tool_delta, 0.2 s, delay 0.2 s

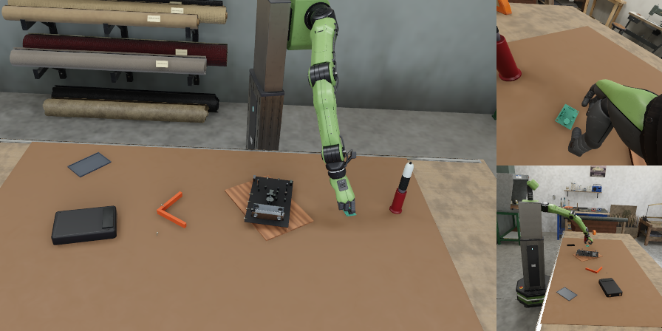R 421 1157 1308, 14 96 25, 28 20 -94, 30, tips 15 16 108, 16 79 108, 6 44 74, -10 40 66. Base. Camera 1953, 3 60 80, 100 -4 0

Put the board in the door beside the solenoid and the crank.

R523509522481496502501t500500500i500500500m500500500r500500500 B500500500
